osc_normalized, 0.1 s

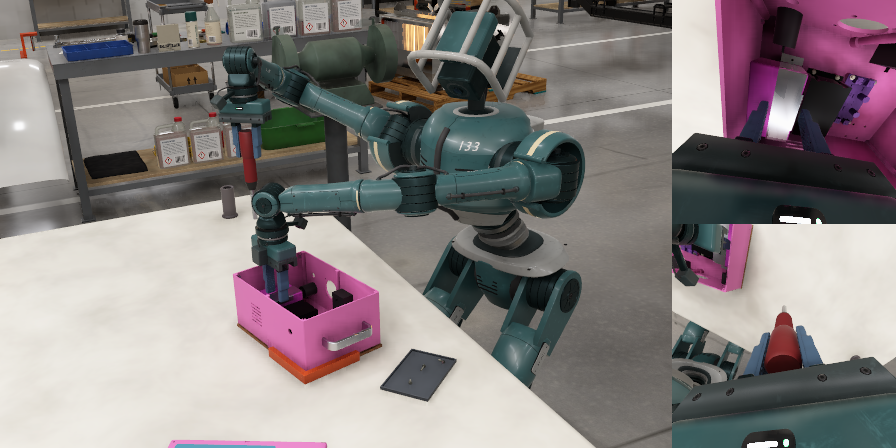R 420 -341 328, 1 2 -100, 50 -87 -1, 34. L 516 -131 80, 1 0 -100, 8 100 0, 44. Base. Camera 1348 1114 833, -58 -72 -38, -76 64 -5

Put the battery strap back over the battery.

[0.000, 0.000, 0.000, 0.000, 0.000, 0.000, 0.99, 0.005, 0.003, 0.013, 0.000, 0.000, 0.000, 0.21, 0.000, 0.000, 0.000]
